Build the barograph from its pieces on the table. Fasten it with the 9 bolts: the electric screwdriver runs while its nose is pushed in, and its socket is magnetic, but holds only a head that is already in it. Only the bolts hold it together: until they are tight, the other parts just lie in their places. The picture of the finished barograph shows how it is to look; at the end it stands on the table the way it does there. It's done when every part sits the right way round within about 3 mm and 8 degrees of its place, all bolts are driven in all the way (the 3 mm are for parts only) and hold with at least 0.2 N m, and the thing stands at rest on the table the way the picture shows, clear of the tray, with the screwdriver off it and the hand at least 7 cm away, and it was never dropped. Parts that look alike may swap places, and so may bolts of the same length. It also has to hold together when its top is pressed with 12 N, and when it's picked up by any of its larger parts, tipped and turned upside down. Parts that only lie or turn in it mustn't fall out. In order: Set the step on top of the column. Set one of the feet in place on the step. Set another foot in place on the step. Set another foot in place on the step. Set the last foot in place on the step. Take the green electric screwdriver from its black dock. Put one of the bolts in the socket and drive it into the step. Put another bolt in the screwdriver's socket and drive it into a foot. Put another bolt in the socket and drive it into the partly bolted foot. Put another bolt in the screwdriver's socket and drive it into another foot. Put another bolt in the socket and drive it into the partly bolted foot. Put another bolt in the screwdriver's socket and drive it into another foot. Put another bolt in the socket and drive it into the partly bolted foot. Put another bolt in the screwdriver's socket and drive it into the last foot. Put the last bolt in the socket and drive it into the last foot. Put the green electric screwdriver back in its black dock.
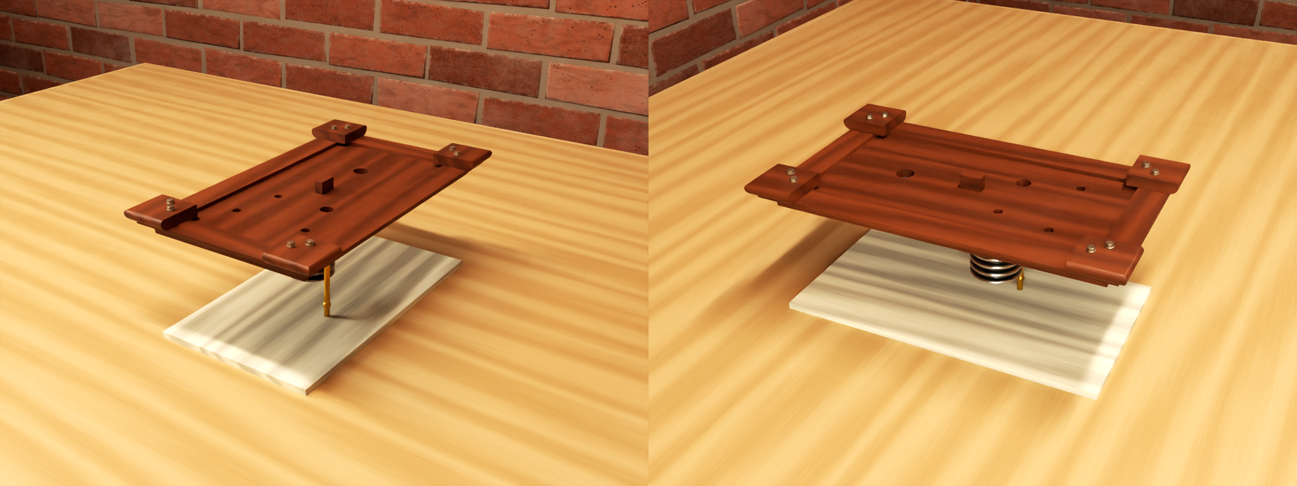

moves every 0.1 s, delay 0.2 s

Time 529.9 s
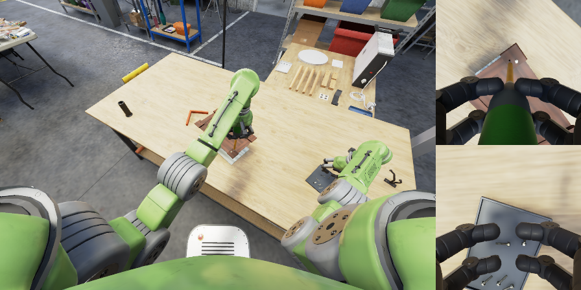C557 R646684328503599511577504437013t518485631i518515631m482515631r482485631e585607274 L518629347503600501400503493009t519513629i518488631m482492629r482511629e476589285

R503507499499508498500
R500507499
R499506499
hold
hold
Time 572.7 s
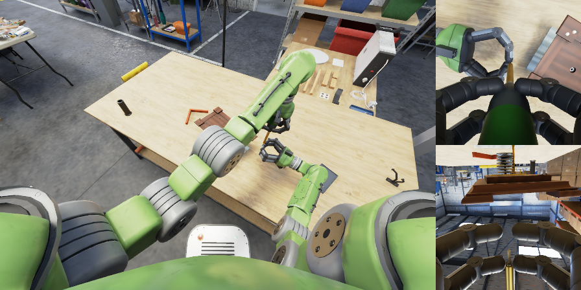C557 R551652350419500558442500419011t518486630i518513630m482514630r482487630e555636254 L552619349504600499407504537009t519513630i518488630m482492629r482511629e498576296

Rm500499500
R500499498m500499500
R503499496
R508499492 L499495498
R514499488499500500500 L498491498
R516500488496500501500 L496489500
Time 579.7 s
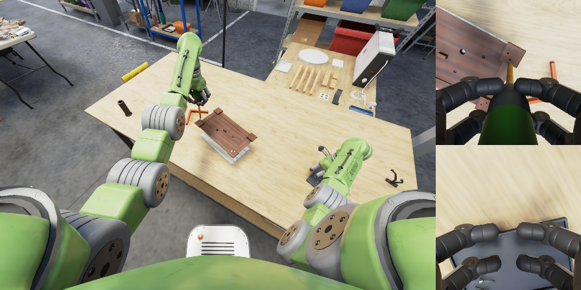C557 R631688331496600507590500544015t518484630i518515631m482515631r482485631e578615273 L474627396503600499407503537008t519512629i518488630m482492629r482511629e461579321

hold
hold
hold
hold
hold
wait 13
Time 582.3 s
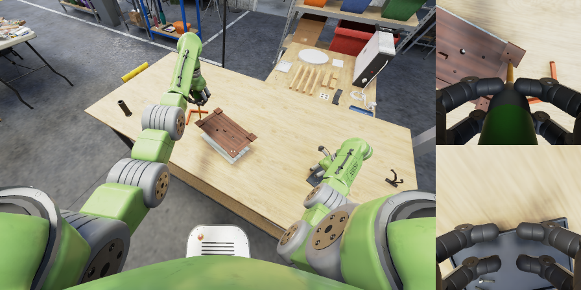C557 R631688331496600507590500544015t518484630i518515631m482515631r482485631e578615273 L474627396503600499407503537008t519512629i518488630m482492629r482511629e461579321

hold
hold
hold
hold
hold
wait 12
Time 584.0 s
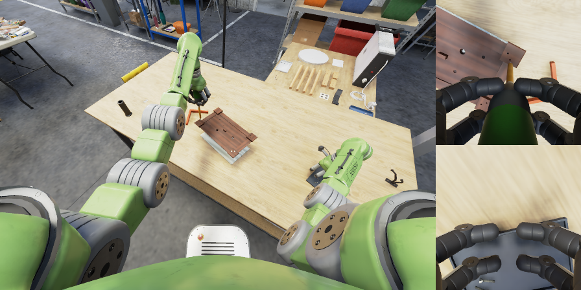C557 R631688331496600507590500544015t518484630i518515631m482515631r482485631e578615273 L474627396503600499407503537008t519512629i518488630m482492629r482511629e461579321

Lt499488491
hold
hold
hold
hold
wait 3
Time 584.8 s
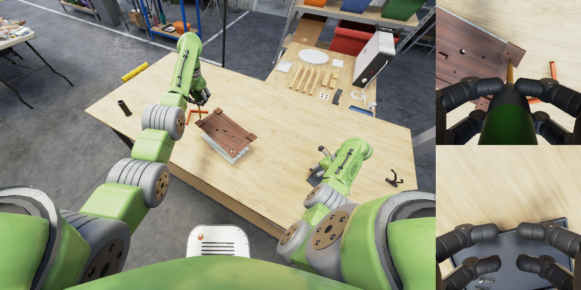C557 R631688331496600507590500544015t518484630i518515631m482515631r482485631e578615273 L474627396503600499407503537008t519513630i518488630m482492629r482511629e461579321

hold
hold
hold
hold
hold
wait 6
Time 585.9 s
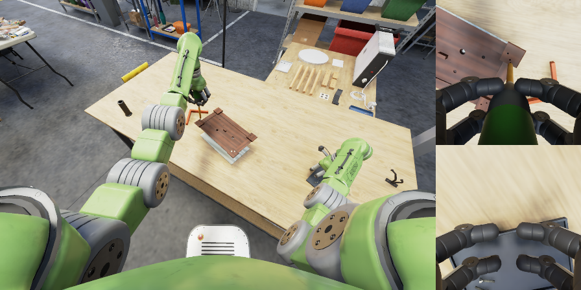C557 R631688331496600507590500544015t518484630i518515631m482515631r482485631e578615273 L474627396503600499407503537008t519513630i518488630m482492629r482511629e461579321

hold
hold
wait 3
L499499497
L499500497
L499501496
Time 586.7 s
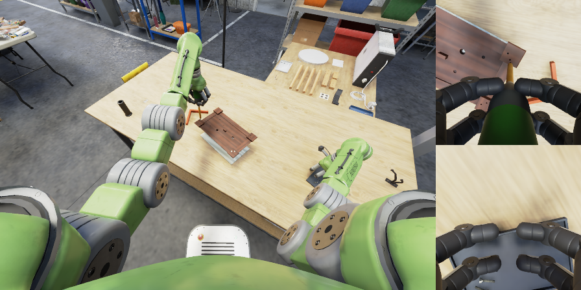C557 R631688331496600507590500544015t518484630i518515631m482515631r482485631e578615273 L474627396503600499407503537008t519513630i518488630m482492629r482511629e461580321

L499501496
L498501496
L498500497
L499500498
L499500498
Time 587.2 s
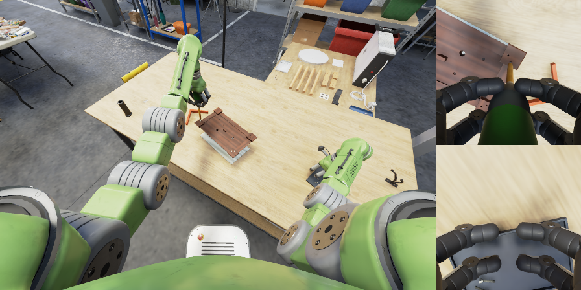C557 R631688331496600507590500544015t518484630i518515631m482515631r482485631e578615273 L474628395503600499407503537008t519513630i518488630m482492629r482511629e461581320

hold
L498499498
L497498498
L498498497
L500499496
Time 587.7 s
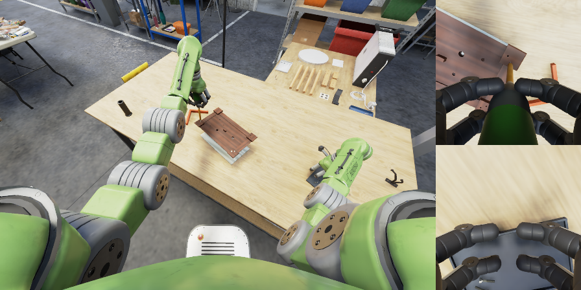C557 R631688331496600507590500544015t518484630i518515631m482515631r482485631e578615273 L474629396503600499407503537009t519513630i518488630m482492629r482511629e461582320

hold
L501499497
hold
L500499500
hold
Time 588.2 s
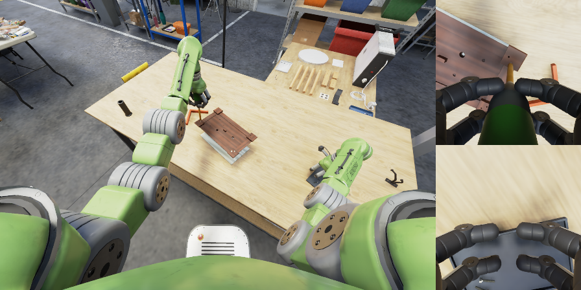C557 R631688331496600507590500544015t518484630i518515631m482515631r482485631e578615273 L475629395503600500407503537009t519513630i518488630m482492629r482511629e461582320

L498497500
hold
L497498498
L497499497
hold
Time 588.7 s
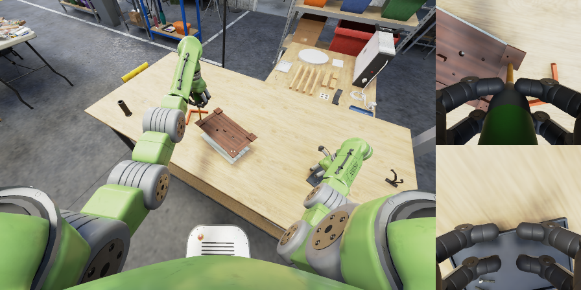C557 R631688331496600507590500544015t518484630i518515631m482515631r482485631e578615273 L474629396503600499407503537009t519513630i518488630m482492629r482511629e461581320

L499498496t500487490
L500498496
hold
L500498498t499488491
L500499499
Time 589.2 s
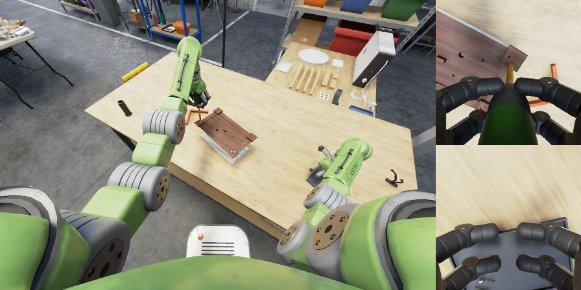C557 R631688331496600507590500544015t518484630i518515631m482515631r482485631e578615273 L474630395503600500407503537008t519512629i518488630m482492629r482511629e461582320

hold
L499499499
hold
L498500498
L498502497
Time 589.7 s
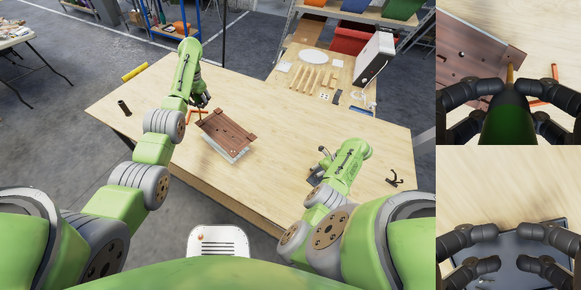C557 R631688331496600507590500544015t518484630i518515631m482515631r482485631e578615273 L475630395503600499407503537008t519512629i518488630m482492629r482511629e461582320

L498502497
L499500498
L499499499
hold
L498499498
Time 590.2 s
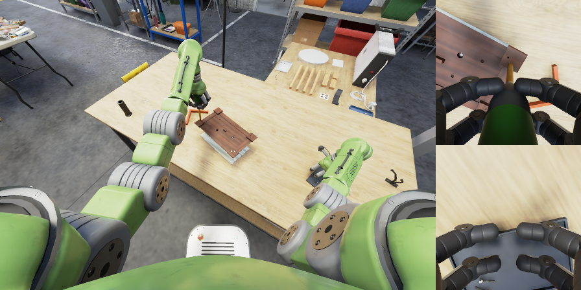C557 R631688331496600507590500544015t518484630i518515631m482515631r482485631e578615273 L474631395503600499407503537008t519512629i518488630m482492629r482511629e461583320

L499499497
hold
hold
L499499498
L499499499
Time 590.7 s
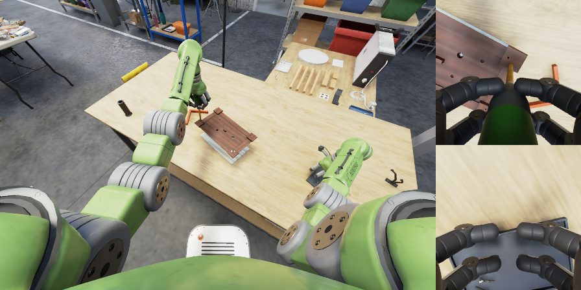C557 R631688331496600507590500544015t518484630i518515631m482515631r482485631e578615273 L474632395503600500407503537008t519512629i518488630m482492629r482511629e461583320

L499500499
hold
hold
hold
hold
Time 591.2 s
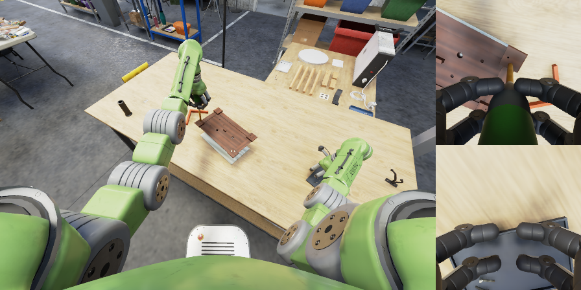C557 R631688331496600507590500544015t518484630i518515631m482515631r482485631e578615273 L474632396503600499407503537008t519512629i518488630m482492629r482511629e461583320

hold
L499500498
hold
L499501498
L499502498
L499503498
L499503498
L499504498
hold
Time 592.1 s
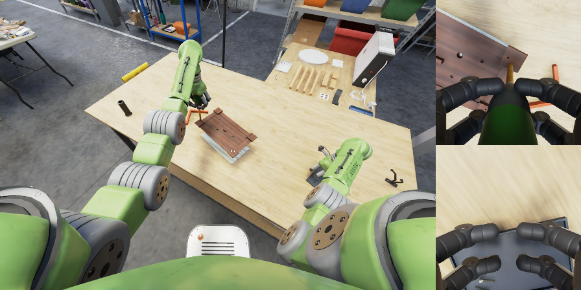C557 R630688331496600507590500544015t518484630i518515631m482515631r482485631e578615273 L474632396503600500407503537008t519512629i518488630m482492629r482511629e461584320

hold
L498504499
hold
hold
hold
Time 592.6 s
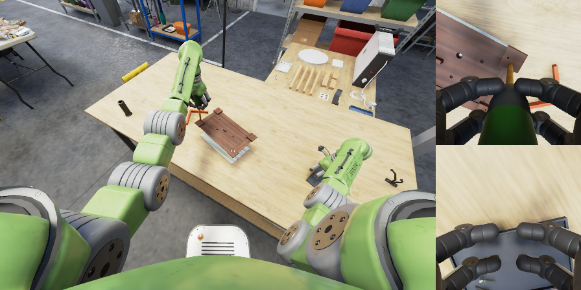C557 R630688331496600507590500544015t518484630i518515631m482515631r482485631e578615273 L474633396503600500407503537008t519512629i518488630m482492629r482511629e461584321

L499504498
hold
L499504498
hold
L499504498
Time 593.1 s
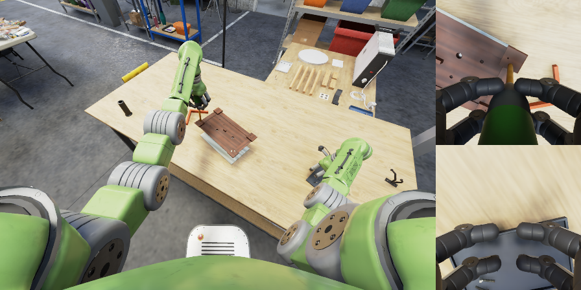C557 R630688331496600507590500544015t518484630i518515631m482515631r482485631e578615273 L474633396503600500407503537008t519512629i518488630m482492629r482511629e461584320

hold
hold
L499504498
hold
hold
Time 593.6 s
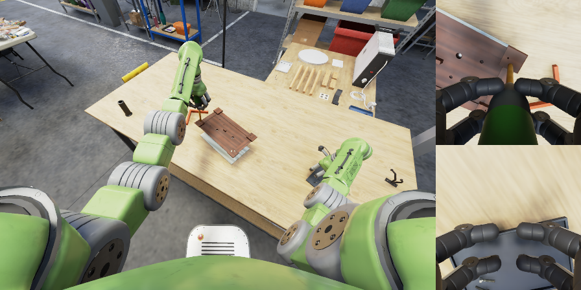C557 R630688331496600507590500544015t518484630i518515631m482515631r482485631e578615273 L474633396503600500407503537008t519512629i518488630m482492629r482511629e461584320

hold
L498504499
hold
L499504498
hold
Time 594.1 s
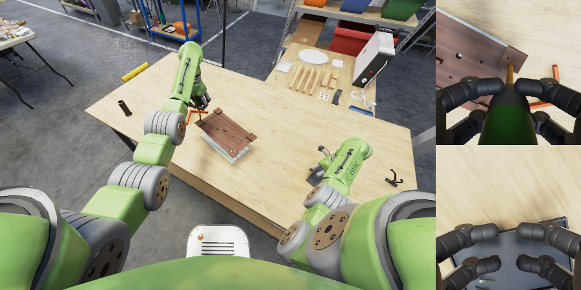C557 R630688331496600507590500544015t518484630i518515631m482515631r482485631e578615273 L474633396503600500407503537008t519512629i518488630m482492629r482511629e461584321

hold
hold
L499505498
hold
hold
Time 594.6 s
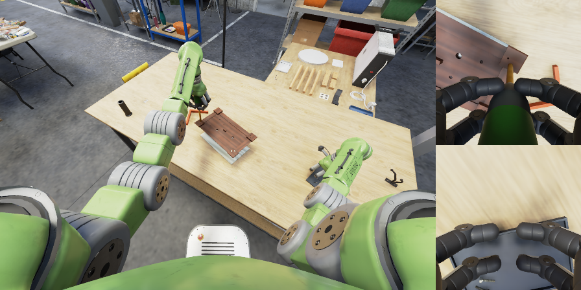C557 R630688331496600507590500544015t518484630i518515631m482515631r482485631e578615273 L474633396503600500407503537008t519512629i518488630m482492629r482511629e461584320

hold
hold
hold
hold
hold
